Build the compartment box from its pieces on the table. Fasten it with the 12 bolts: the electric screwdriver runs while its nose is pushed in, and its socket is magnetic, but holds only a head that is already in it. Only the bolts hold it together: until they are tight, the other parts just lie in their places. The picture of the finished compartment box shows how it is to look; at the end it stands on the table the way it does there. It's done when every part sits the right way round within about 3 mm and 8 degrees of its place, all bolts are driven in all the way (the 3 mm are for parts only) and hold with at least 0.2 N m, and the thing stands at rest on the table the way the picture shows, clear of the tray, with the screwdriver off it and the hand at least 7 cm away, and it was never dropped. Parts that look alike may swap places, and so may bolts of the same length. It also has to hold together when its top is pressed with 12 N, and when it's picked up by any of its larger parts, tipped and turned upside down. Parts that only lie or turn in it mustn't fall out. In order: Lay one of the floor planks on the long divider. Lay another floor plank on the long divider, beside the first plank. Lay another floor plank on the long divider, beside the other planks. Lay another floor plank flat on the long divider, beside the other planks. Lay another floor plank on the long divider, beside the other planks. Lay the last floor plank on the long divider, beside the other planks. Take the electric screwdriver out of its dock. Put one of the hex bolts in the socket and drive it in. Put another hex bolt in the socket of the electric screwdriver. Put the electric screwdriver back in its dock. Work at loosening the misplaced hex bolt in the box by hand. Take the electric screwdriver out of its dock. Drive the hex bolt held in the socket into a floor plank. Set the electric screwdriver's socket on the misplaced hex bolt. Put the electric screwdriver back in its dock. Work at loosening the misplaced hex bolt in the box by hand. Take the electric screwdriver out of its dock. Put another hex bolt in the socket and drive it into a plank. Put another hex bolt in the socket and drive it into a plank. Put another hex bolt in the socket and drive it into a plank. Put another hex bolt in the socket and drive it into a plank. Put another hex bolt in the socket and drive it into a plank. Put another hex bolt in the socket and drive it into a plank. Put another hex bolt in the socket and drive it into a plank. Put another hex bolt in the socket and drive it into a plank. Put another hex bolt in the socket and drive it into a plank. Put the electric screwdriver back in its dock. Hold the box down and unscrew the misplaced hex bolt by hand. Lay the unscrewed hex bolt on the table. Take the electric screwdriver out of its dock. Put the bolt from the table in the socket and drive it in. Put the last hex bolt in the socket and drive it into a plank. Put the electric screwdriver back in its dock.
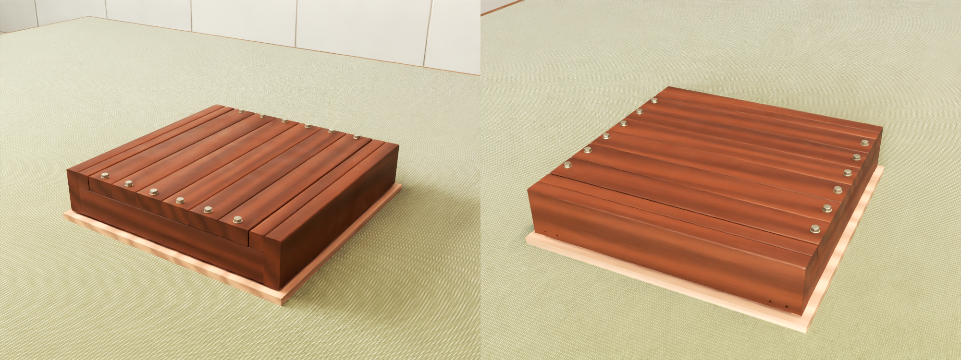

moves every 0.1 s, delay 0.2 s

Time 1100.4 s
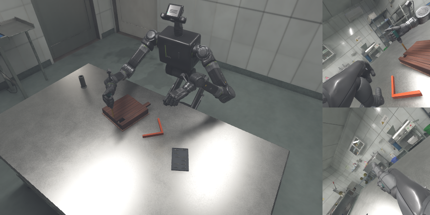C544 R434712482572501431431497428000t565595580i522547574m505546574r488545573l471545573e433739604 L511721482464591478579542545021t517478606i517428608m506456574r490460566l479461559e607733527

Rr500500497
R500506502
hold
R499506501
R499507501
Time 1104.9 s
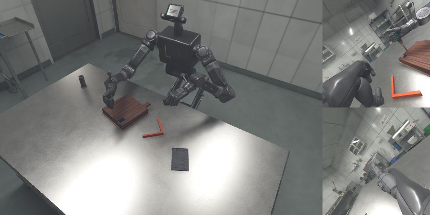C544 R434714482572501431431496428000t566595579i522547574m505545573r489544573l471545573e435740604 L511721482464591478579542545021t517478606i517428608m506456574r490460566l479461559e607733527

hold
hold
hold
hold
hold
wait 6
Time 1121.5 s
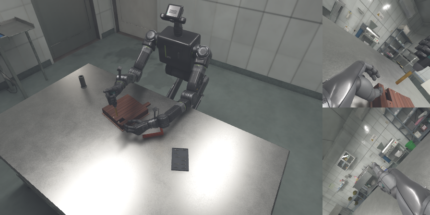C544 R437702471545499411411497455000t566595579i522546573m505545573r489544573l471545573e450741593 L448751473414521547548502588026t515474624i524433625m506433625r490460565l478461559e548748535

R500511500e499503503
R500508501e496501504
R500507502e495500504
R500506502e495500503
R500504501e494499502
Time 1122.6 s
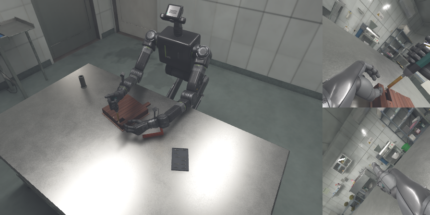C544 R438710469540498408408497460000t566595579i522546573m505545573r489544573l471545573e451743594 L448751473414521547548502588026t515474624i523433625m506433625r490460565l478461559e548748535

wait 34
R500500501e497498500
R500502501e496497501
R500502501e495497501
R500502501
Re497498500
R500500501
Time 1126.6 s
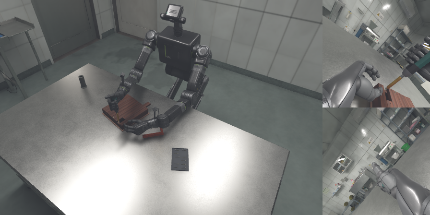C544 R438711469540498408408497460000t566595579i522546573m505545573r489544573l471545573e450743595 L448751473414521547548503588026t515474624i523433625m506433625r490460565l478461559e548748535

hold
hold
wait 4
R500499501
R500501501
hold
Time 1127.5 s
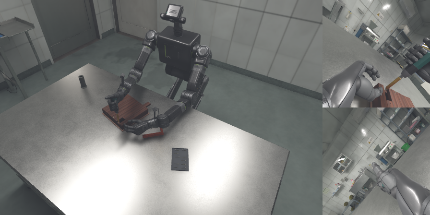C544 R438712469540498408408497460000t566595579i522546573m505545573r489544573l471545573e449743595 L448751473414521547548502588026t515474624i523433625m506433625r490460565l478461559e548748535

hold
R500501501
hold
hold
hold
hold
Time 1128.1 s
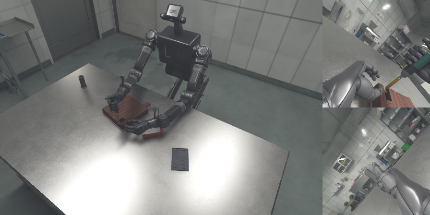C544 R438713469540498408408496460000t566595579i522546573m505545573r489544573l471545573e449742595 L448751473414521547548502588026t515474624i523433625m506433625r490460565l478461559e548748535

hold
hold
hold
hold
hold
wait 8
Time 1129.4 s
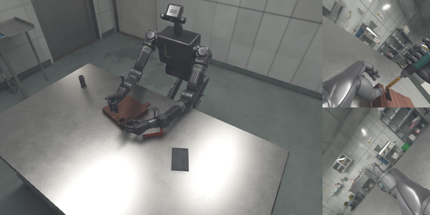C544 R438713469540499408408496460000t566595579i522546573m505545573r489544573l471545573e449742595 L448751473414521547548502588026t515474624i523433625m506433625r490460565l478461559e548748535

hold
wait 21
R501500501500499500500
R502500502500495500500
R503500503500491500500
R503500504500490499500
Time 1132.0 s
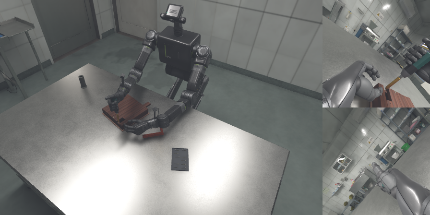C544 R438713469540499408408497460000t566595579i522546573m505545573r489544573l471545573e449742595 L448751473414521547548502588026t515474624i523433625m506433625r490460565l478461559e548748535

R504500504500490499500
R504500504500490500500
R502500503500492500500
hold
R500500502
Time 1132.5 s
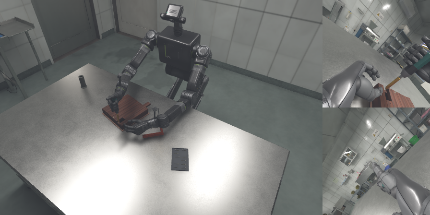C544 R440713470555499416416496445000t566595579i522546573m505545573r489544573l471545573e437736598 L448751473414521547548502588026t515474624i523433625m506433625r490460565l478461559e548748535

hold
hold
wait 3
R500499500500504500500
R498499499500508500500
R498499499499510500500
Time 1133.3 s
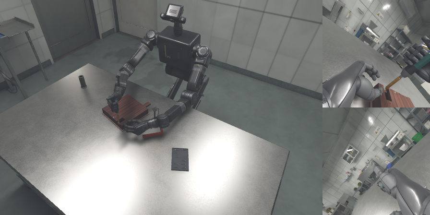C544 R441713470558499419419497442000t566595579i522546573m505545573r489544573l471545573e434734599 L448751473414521547548502588026t515474624i523433625m506433625r490460565l478461559e548748535

R497500499499510500500
R497500500500510499500e526512492
R496500500500511499500e523509492
R496500500500511500500
R497500500500510500500e523506492
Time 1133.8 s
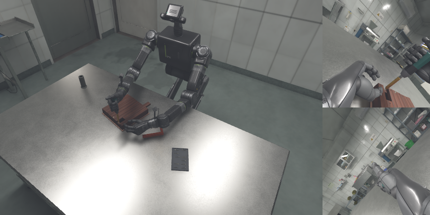C544 R439713469546499411411496454000t566595579i522546573m505545573r489544573l471545573e446741596 L448751473414521547548503588026t515474624i523433625m506433625r490460565l478461559e548748535

R497499500499510499500e522504492
R496498500500511499500
R496499500500511500500e519500492
R496499500500509500500
hold
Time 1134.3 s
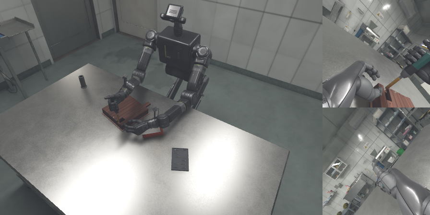C544 R436713468528499404404497472000t566595579i522546573m505544573r489544573l471545573e456744593 L448751473414521547548502588026t515474624i523433625m506433625r490460565l478461559e548748535

hold
hold
hold
hold
R499499502500503500500
R498499501500507500500e510498495
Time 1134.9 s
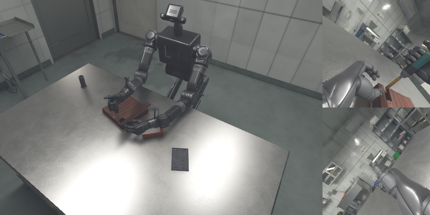C544 R435713468520499402402497480000t566595579i522546573m505544573r489544573l471545573e460744591 L448751473414521547548502588026t515474624i523433625m506433625r490460565l478461559e548748535

R497499501500509500500
R496498501500510500500e510496494
R496498502500510499500
R496498502499510500500e506494494
R497498502499508500500
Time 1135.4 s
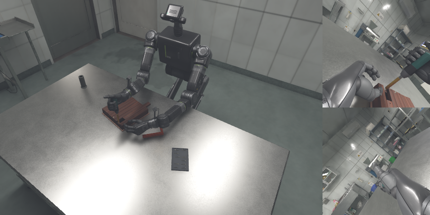C544 R433713467508499400400496492000t566595579i522546573m505544573r489544573l471545573e464743589 L448751473414521547548502588026t515474624i523433625m506433625r490460565l478461559e548748535

hold
hold
hold
hold
hold
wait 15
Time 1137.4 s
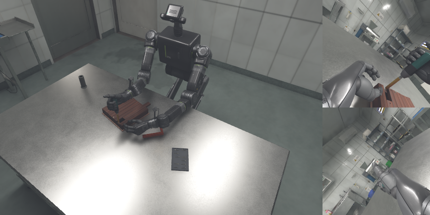C544 R431713468499498400400496501000t566595579i522546573m505544573r489544573l471545573e466742587 L448751473414521547548502588026t515474624i523433625m506433625r490460565l478461559e548748535

hold
hold
hold
hold
hold
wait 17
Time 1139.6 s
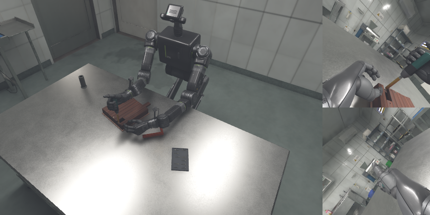C544 R431713468499498400400496501000t566595579i522546573m505544573r489544573l471545573e466742587 L448751473414521547548502588026t515474624i523433625m506433625r490460565l478461559e548748535

hold
hold
hold
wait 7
R501499501500495500500e491500503
R504499501500488500500e477503509
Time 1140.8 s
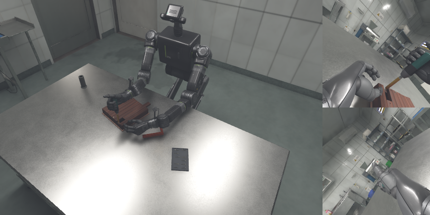C544 R431713468499498400400496501000t566595579i522546573m505544573r489544573l471545573e466742587 L448751473414521547548502588026t515474624i524433625m506433625r490460565l478461559e548748535

R506499502500482499500e465502514
R508499503500480499500e459498516
R509499504500480500500e457494516
R509498504500480500500
R506498504500485500500
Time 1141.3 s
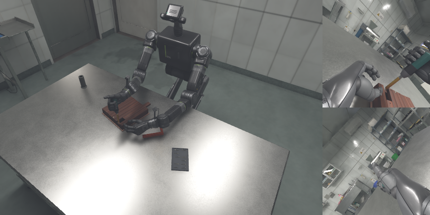C544 R435713468520499402402497480000t566595579i522546573m505544573r489544573l471545573e454742592 L448751473414521547548502588026t515474624i523433625m506433625r490460565l478461559e548748535

R503498503500492500500
hold
hold
hold
hold
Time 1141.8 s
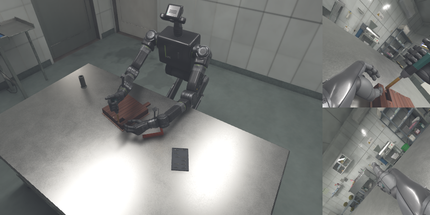C544 R438713469540499408408496460000t566595579i522546573m505544573r489544573l471545573e442739597 L448751473414522547548502588026t515474624i523433625m506433625r490460565l478461559e548748535

hold
R501498502500498500500
R504498503500491500500
R507498504501484500500
R507498505501480499500
R507498506500480499500
R506498507500480499500
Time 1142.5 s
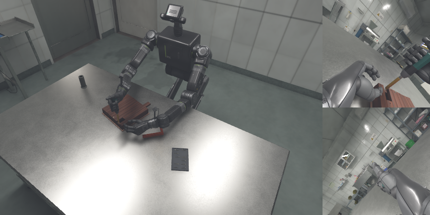C544 R440713470550499414414496450000t566595580i522546573m505544573r489544572l471545573e435735599 L448751473414521547548502588026t515474624i523433625m506433625r490460565l478461559e548748535

R504499507501483500500
R499499505501491499500l500500499
hold
hold
hold
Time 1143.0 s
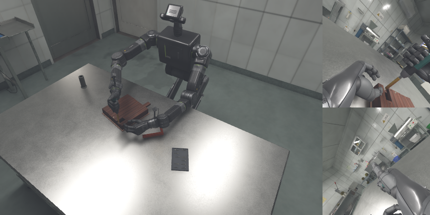C544 R443713473573498432432497427000t566595579i522546573m505545573r489544572l471545573e421712601 L448751473414522546548502588026t515474624i523433625m506433625r490460565l478461559e548748535

hold
hold
hold
hold
hold
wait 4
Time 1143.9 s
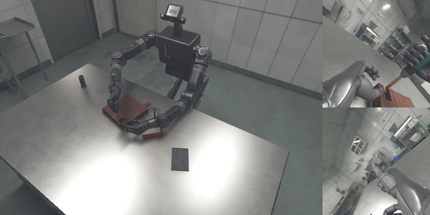C544 R443713473573498432432497427000t566595579i522546573m505545573r489544572l471545573e421712601 L448751473414522547548502588026t515474624i523433625m506433625r490460565l478461559e548748535

hold
hold
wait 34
L499495501500501500500
L497490502
L495484502500502500500
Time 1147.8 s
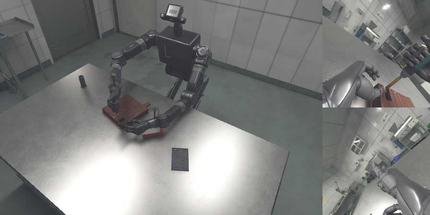C544 R443713473574498432432497427000t566595579i522546573m505545573r489544572l471545573e420712601 L448751473414522547548502588026t515474624i523433625m506433625r490460565l478461559e548748535

L494481503500503500500
L493483503500503500500
L491488505500503500500
L490494507
L489497509
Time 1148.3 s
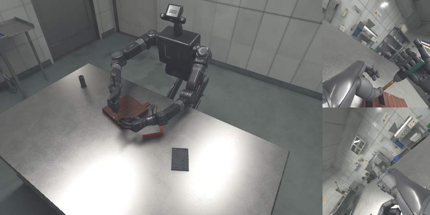C544 R443713473573498432432497427000t566595579i522546573m505545573r489544572l471545573e420712601 L445744474416521550552502585026t515474624i523433625m506433625r490460565l478461559e546744533

L488501509
L488501508
L491501507
L494500506
L497500503
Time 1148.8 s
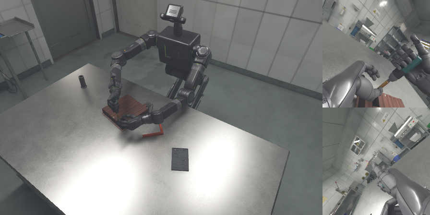C544 R443713473574498432432497427000t566595579i522546573m505545573r489544572l471545573e420712601 L438744478417521551553502585026t515474624i523433625m506433625r490460565l478461559e542743534

hold
hold
hold
hold
hold
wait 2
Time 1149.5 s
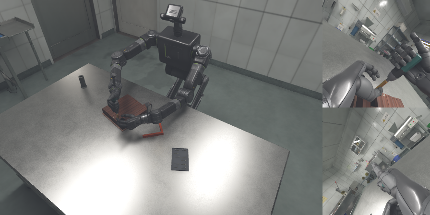C544 R443713473574498432432497427000t566595579i522546573m505545573r489544572l471545573e420712601 L437744478417521551553502585026t515474624i523433625m506433625r490460565l478461559e541743534

hold
hold
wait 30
L500499502
L499499503501500502500
L497499505502500503500
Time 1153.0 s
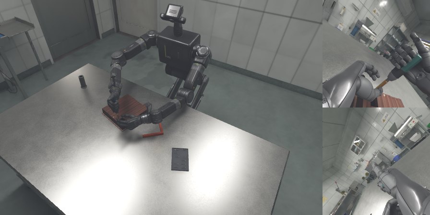C544 R443713473573498432432497427000t566595579i522546573m505545573r489544572l471545573e420712601 L437744478417521551553502585026t515474624i523433625m506433625r490460565l478461559e541743534

L495500506502500503500
L494500506502500503500
L494500506502500503500
L495499505
L496498504500500501500
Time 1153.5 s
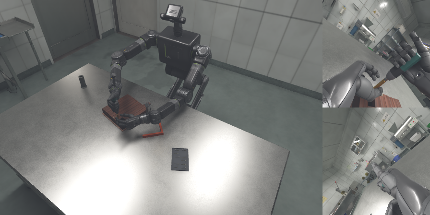C544 R443713473574498432432497427000t566595579i522546573m505545573r489544572l471545573e420712601 L435744480416516552553502585026t515474624i523433625m506433625r490460565l478461559e539743536

L496498504
L497499503
L498499502
hold
hold
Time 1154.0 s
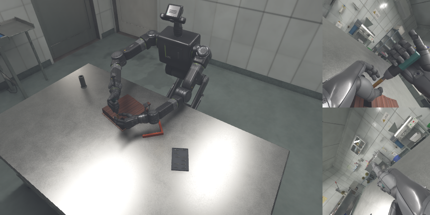C544 R443713473573498432432497427000t566595579i522546573m505545573r489544572l471545573e420712601 L432745482416514552553502585026t515474624i523433625m506433625r490460565l478461559e537743537

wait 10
Lt500496500i500503500m500503500
Lt500495500i500504500m500505500
Lt500495500i500504500m500505500
Lt500495500i500504500m500505500
Lt500495500i500504500m500505500
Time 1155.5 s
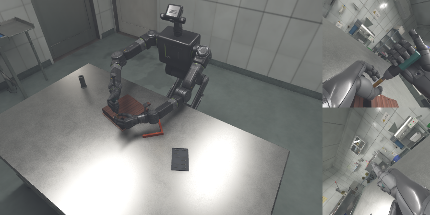C544 R443713473574498432432497427000t566595579i522546573m505545573r489544572l471545573e420712601 L432745482416514552553502585019t515470624i524436625m506437625r490460565l478461559e537743537

Lt500495500i500505500m500505500
Lt500500499i500505500m500505500
Lt500501500i500505500m500505500
Li500505500m500501499
Li500505500
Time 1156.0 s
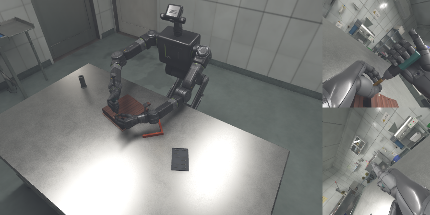C544 R443713473574498432432497427000t566595579i522546573m505545573r489544572l471545573e420712601 L432745482416514552553502585009t515467624i524443625m506443626r490460565l478461559e537743537

Lt500494498i499502499m500504498
Lt501487496i498505497m500508497r500499498l500500498
Lt502480493i498508496m500511496r500500497l501500497
Lt502481493i498509496m499511495
Lm499511494r500500497l501499497
